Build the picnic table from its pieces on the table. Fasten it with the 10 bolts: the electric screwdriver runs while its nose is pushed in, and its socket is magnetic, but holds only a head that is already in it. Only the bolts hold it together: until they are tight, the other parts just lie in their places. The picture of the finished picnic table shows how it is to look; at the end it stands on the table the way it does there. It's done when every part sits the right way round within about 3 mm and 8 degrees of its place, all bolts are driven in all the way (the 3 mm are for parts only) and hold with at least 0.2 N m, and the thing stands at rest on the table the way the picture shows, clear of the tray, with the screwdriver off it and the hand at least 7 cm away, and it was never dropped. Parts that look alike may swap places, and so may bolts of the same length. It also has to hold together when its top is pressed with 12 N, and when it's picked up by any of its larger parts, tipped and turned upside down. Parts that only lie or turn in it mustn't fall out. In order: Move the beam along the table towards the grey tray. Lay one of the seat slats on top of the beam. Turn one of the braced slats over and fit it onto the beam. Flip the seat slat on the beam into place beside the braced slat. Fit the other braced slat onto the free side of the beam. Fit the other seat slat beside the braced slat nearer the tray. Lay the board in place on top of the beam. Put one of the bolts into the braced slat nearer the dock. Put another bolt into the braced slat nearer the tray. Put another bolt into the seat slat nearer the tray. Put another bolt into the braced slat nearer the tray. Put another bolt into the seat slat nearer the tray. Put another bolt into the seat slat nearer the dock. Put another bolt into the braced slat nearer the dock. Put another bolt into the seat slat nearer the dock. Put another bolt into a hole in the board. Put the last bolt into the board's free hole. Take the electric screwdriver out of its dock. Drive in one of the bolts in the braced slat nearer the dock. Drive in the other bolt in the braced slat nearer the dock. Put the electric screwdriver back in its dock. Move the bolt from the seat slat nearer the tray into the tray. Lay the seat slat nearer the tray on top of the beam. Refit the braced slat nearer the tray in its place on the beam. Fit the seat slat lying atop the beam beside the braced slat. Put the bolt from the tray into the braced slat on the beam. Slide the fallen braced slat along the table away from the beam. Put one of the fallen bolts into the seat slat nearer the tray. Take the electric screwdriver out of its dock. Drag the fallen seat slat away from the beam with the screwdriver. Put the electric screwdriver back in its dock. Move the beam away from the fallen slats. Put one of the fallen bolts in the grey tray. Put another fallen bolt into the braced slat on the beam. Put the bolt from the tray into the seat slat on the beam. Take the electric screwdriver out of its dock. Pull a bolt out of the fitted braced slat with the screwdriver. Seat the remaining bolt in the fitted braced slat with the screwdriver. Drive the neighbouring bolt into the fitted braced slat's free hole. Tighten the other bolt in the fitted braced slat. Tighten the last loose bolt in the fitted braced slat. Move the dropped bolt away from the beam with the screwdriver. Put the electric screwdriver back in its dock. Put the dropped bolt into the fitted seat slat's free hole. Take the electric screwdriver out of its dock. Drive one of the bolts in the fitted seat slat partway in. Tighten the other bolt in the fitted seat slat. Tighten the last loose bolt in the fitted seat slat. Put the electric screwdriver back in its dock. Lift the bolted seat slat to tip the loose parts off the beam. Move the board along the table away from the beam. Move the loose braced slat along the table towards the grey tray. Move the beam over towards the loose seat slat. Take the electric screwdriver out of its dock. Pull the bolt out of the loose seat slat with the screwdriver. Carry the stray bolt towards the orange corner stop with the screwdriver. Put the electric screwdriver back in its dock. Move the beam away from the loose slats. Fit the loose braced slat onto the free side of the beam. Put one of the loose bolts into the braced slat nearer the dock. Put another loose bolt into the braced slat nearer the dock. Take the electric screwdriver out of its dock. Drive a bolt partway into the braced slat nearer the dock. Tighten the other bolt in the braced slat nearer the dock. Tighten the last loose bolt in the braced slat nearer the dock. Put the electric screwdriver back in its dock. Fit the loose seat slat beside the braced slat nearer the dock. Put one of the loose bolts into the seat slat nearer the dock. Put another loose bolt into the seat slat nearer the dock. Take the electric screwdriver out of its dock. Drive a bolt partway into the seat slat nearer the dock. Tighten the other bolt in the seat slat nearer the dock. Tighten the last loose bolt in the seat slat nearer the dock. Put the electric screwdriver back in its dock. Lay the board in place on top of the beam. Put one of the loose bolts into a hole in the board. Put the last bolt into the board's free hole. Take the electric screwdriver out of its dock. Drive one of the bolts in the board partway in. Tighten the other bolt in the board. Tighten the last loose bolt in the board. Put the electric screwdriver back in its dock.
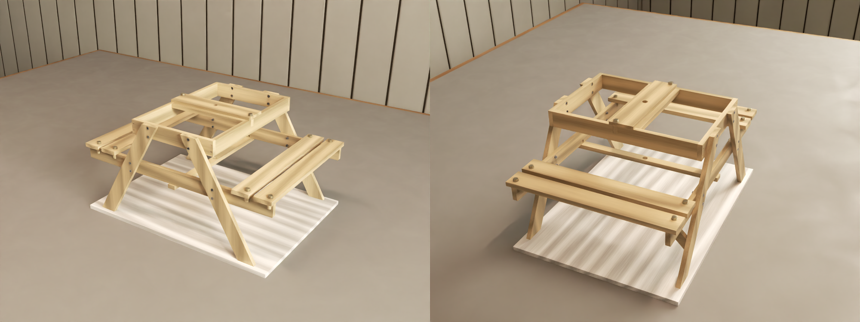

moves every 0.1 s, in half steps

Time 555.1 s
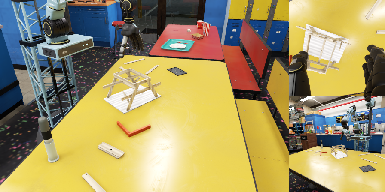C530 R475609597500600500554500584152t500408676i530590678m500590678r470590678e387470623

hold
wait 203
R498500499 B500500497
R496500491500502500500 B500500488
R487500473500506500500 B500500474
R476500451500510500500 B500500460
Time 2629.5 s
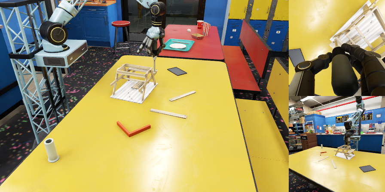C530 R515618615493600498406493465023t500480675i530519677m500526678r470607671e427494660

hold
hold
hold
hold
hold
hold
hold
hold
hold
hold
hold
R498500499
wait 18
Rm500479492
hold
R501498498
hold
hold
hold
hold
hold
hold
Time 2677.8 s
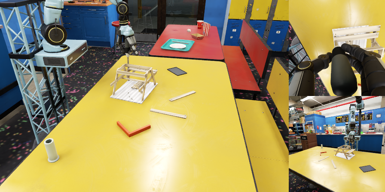C530 R467618627504600496585494448023t500480675i530519677m500526678r470607671e388462623

R500498500500500500500
hold
hold
hold
hold
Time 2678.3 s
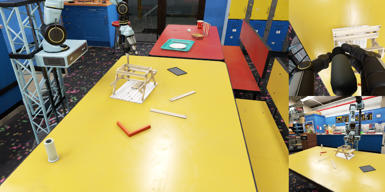C530 R467618627504600496585494448023t500480675i530519677m500526678r470607671e388462623

hold
hold
hold
hold
hold
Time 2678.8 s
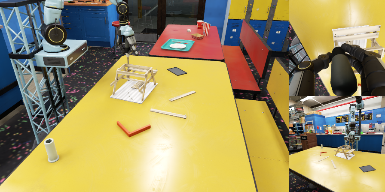C530 R467618627504600496585494448023t500480675i530519677m500526678r470607671e388462623

hold
hold
hold
hold
hold
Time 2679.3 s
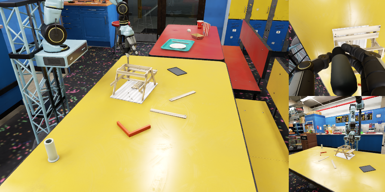C530 R467618627504600496585494448023t500480675i530519677m500526678r470607671e388462623

R501498498501492498500
R502498496501466498500
R504498493500442500500
R506498494500432500500
R506498497500448500500
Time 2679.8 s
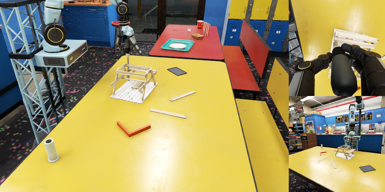C530 R467619626506600498598494482023t500480675i530519677m500526678r470607671e389462621

R498498499500502500500
R494498503500550500500e493502517
R493496505500570500500
R494496506500572500500
R494498506500572500500
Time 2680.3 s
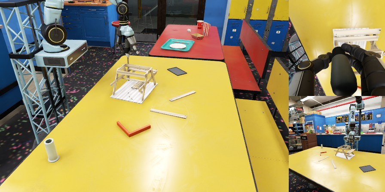C530 R467619626504600496585495448023t500480675i530519677m500526678r470607671e388462624

R494498506500572500500
R496498507500570500500
R499498506500552500500
R500498500500498500500
R501498494500448500500
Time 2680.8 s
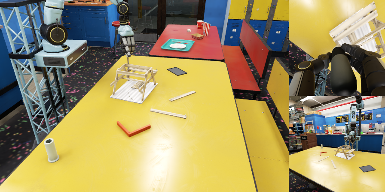C530 R466619628502600495555494417023t500480675i530519677m500526678r470607671e388462627

R503498490500428500500
R504498493500434500500
R502498496500462500500
hold
hold
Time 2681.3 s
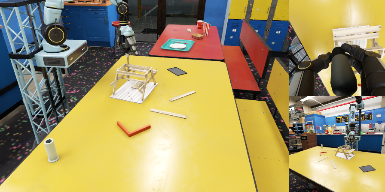C530 R466619626504600496585495448023t500480675i530519677m500526678r470607671e388462623

hold
hold
hold
hold
hold
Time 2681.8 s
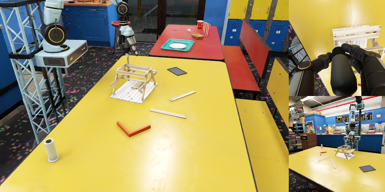C530 R466619626504600496585495448023t500480675i530519677m500526678r470607671e388462623

hold
hold
hold
hold
hold
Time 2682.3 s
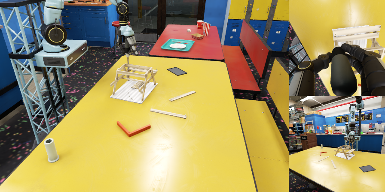C530 R466619626504600496585495448023t500480675i530519677m500526678r470607671e388462623

hold
hold
R498500499
R498502499
R500504500
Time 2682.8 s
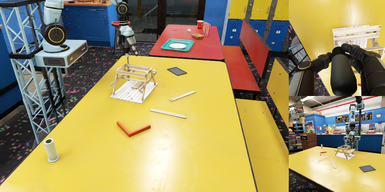C530 R466619626504600496585495448023t500480675i530519677m500526678r470607671e388462623

R500506500
R500506500
Rt500524489
R498506499
hold
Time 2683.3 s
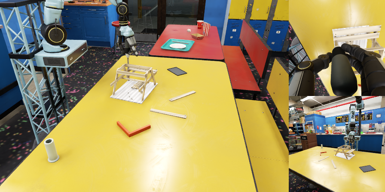C530 R466619626504600496585494448023t500480675i530519677m500526678r470607671e389462624

R500506500
hold
R500506500
hold
R498506499
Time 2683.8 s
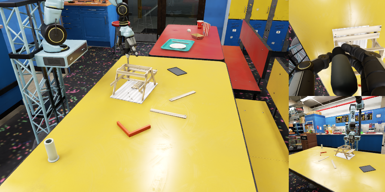C530 R466620627504600496585494448023t500480675i530519677m500526678r470607671e389462624

hold
R500506500
R500506500
hold
R498508499
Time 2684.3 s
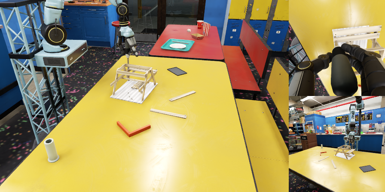C530 R467620627504600496585494448023t500480675i530519677m500526678r470607671e389462624

hold
hold
hold
hold
R500506500500502500500
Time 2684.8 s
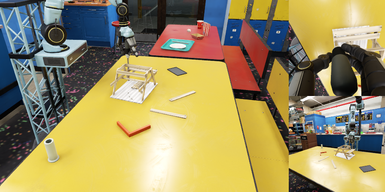C530 R466620627504600496585494448023t500480675i530519677m500526678r470607671e389462624

R500508500m500481494
hold
hold
R498506499
hold
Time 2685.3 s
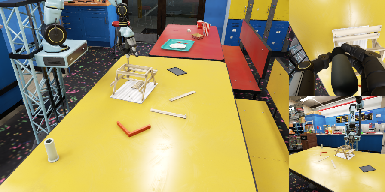C530 R467620627505600497585494448023t500480675i530519677m500526678r470607671e389462624

hold
hold
hold
hold
hold
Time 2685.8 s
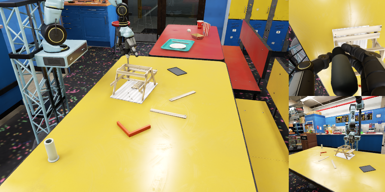C530 R466620626505600497585494448023t500480675i530519677m500526678r470607671e389462624

hold
hold
hold
hold
hold
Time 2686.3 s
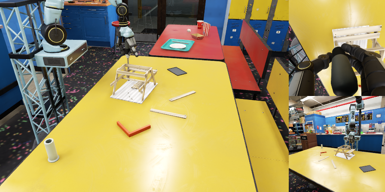C530 R466620626505600497585494448023t500480675i530519677m500526678r470607671e389462624

hold
hold
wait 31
R500504500
R498498499
R497498489509500500500
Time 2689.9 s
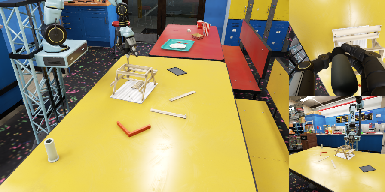C530 R466620626505600497585494447023t500480675i530519677m500526678r470607671e389462624

R495504472521500500500e503498474
R494508460529500497500
R496510461531500496500e516502474
R495512463530500498500
R497516464530500498500e536510483
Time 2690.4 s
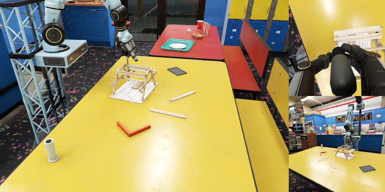C530 R465621618507597523585506448023t500480675i530519677m500526678r470607671e391462616

R497516464530502498500e545514488
R497510476522500498500
R500500491510500498500
R498490504498500499500
R500482509493500501500
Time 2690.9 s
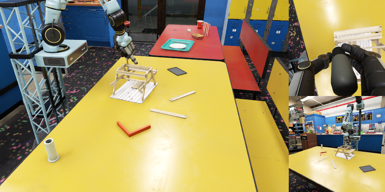C530 R465621615509594534585510449023t500480675i530520677m500526678r470607671e395463614

R501482507493500501500i500479491
R503490504
hold
hold
R498498499
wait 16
Rm500480493
hold
hold
hold
hold
hold
hold
hold
hold
hold
hold
hold
hold
hold
hold
hold
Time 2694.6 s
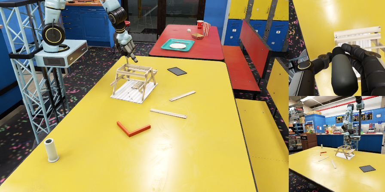C530 R465620615509594532585510448023t500480675i530520677m500526678r470607671e393462614

R500488496499500497500
R500476491498500495500
R497456480498500487500
R496440469496500482500
R497432451491502475500
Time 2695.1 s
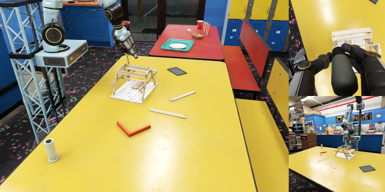C530 R465611611517594530586501448023t500480675i530520677m500526678r470607671e380459610

R500436436485504469500
R502450424479506468500
R505466414471510473500
R505488414470512484500
R504504420471514496500
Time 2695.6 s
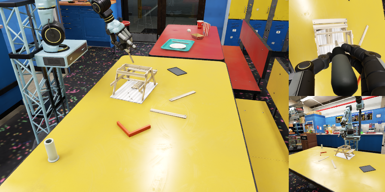C530 R466600593540591511580472446023t500480675i530520677m500526678r470608671e358456603

R507518420476512507500
R512526414482510517500
R510540413489508524500
R509550419497504528500
R506562430504500527500
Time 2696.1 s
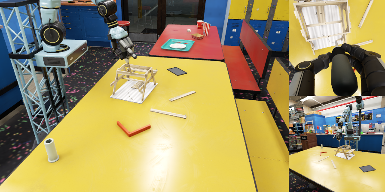C530 R468609568526597494579476444023t500480675i530520677m500526678r470608671e378458605

R504572441511498522500
R503574452512496516500
R502570462510496512500
R500562475507498508500
R500554487505498503500
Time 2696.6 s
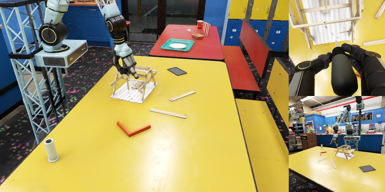C530 R468629556510599504583494445023t500480675i530520677m500526678r470608671e407468598

R499542493
R499534497500500500500
R499524502
R502516501
R498506499
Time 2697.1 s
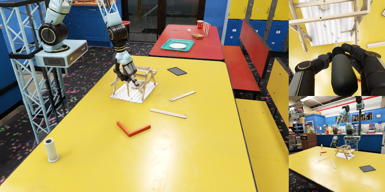C530 R469638556510599505584495445023t500480675i530520677m500526678r470608671e414472593

hold
R499498502
hold
hold
hold
hold
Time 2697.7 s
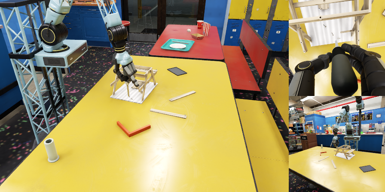C530 R469638556510599505583495445023t500480675i530520677m500526678r470608671e415472593

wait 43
R504498502
R510502503
R519506508
R528510511503500499500
R528512511i500478490
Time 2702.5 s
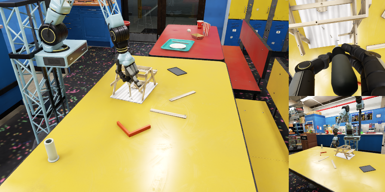C530 R472640557510599506584495445023t500480675i530520677m500526678r470608671e418474593

R521516507
R512514504
R504510500t500523490
R500506500
R500502500
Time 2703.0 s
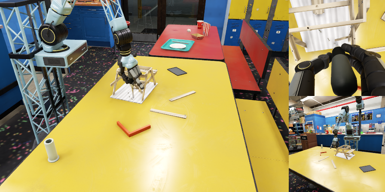C530 R476644558510599506583495445023t500480675i530519677m500526678r470608671e422477592

hold
Ri500479491
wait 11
R498500499499498502500
R496502498
R494502494499500502500
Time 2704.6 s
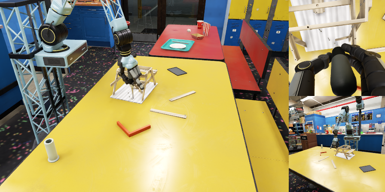C530 R475645558509599506584495446023t500480675i530519677m500526678r470608671e422477592

R490498493
R490496493
R490498493
R490498490
R489498492
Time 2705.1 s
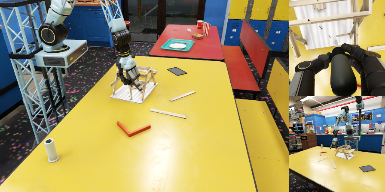C530 R473645556509599505584496446023t500480675i530519677m500526678r470608671e422477591

R488496493
R489498494
R490498493
R490498490
R490498490
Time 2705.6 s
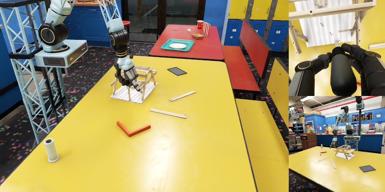C530 R470645554509599505584496446023t500480675i530519677m500526678r470608671e420476589

R490498493
R494496494
R498484499
R503474504
R503472504
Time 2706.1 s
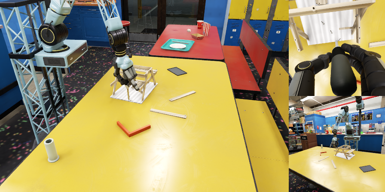C530 R469643553509599505584496446023t500480675i530519677m500526678r470608671e418475590

R502476501
hold
R500494500
hold
hold
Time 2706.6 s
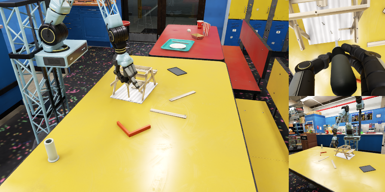C530 R469639553509599505584496446023t500480675i530519677m500526678r470608671e416473591

R500498500
hold
hold
hold
Rt500524489
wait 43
R506498501
R516500504497500501500
R526504507496500503500
